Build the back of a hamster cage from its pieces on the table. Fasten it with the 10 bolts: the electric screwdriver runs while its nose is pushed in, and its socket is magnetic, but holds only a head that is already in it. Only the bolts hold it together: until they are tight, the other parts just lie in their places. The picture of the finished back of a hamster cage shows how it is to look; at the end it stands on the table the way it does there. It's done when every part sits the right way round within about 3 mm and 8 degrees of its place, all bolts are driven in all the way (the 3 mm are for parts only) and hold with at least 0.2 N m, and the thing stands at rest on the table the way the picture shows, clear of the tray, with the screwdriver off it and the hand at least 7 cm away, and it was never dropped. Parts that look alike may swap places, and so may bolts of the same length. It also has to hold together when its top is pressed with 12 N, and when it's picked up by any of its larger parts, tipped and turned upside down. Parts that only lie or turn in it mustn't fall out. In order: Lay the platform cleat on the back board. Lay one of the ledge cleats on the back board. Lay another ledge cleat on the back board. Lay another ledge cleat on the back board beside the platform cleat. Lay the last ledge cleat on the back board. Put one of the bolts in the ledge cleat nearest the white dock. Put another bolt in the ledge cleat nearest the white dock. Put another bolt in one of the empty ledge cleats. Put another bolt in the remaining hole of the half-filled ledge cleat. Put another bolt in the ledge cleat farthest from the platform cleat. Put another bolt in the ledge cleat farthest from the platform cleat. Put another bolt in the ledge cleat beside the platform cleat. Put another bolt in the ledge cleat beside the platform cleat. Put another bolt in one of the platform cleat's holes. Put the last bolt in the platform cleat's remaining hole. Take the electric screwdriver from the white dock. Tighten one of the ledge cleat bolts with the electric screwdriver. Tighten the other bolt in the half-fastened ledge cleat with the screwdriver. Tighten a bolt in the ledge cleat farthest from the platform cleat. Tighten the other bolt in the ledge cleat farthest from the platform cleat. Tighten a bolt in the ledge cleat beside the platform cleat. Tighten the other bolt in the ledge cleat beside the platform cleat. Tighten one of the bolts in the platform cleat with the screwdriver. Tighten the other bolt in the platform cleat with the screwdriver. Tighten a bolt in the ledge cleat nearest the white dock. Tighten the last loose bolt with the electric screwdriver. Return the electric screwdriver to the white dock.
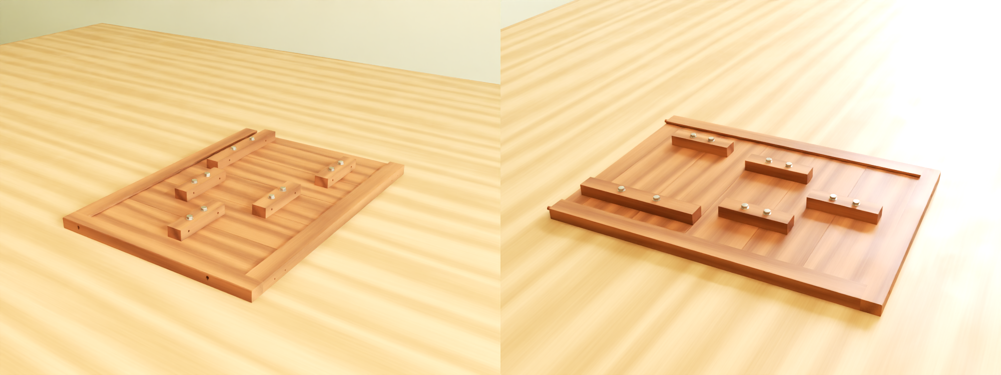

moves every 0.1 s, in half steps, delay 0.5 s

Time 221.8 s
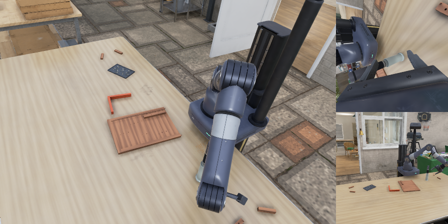C543 R561684364531568567512567427084e557592389

R587532481487448460500
R583530481487450460500
R579528480487454464500
R567524483488462468500
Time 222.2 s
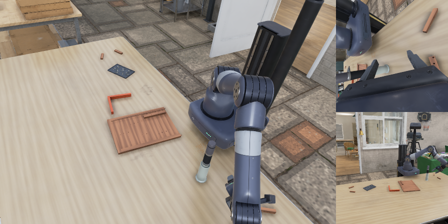C543 R580691359523566571558550435084e570599383

R554518487491470475500
R535512493494478483500
R521506497495486489500
R508502499
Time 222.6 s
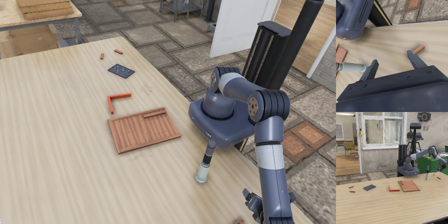C543 R599698355514568572590523462084e583607379

R502500500498500498500
hold
hold
hold
